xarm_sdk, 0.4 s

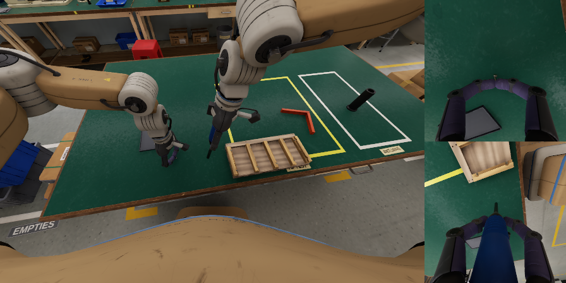R 341 -6 166, -2 19 -98, -98 17 5, 24, tips 0 -20 146, 0 21 146. L 351 154 17, 0 -2 -100, -96 29 -1, 0, tips 0 7 129, 0 -6 130. Base. Head 0 57. Camera 98 1 532, 54 0 -84, 0 -100 0
right.set_servo_cartesian([341.5, -6.4, 165.6, 177.1, 10.4, -100.4])
right.set_gripper_position(162)
right.move_thumb(0.0, -19.6, 145.9)
right.move_index(0.0, 21.0, 146.5)
left.set_servo_cartesian([351.1, 154.0, 17.1, -179.6, -1.3, -106.9])
left.set_gripper_position(0)
left.move_thumb(0.0, 7.4, 129.4)
left.move_index(0.0, -6.2, 130.0)
base.move(0.0, 0.0, 0.0)
head.move(0.0, 57.1)

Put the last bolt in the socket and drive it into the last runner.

right.set_servo_cartesian([341.6, -6.2, 166.6, 177.1, 10.4, -100.4])
right.set_gripper_position(62)
right.move_thumb(0.0, 7.4, 132.8)
right.move_index(0.0, -17.9, 124.4)
left.set_servo_cartesian([340.4, 129.7, 16.4, -175.8, -12.3, -100.5])
left.move_thumb(0.0, 4.7, 128.0)
left.move_index(0.0, -1.5, 127.2)
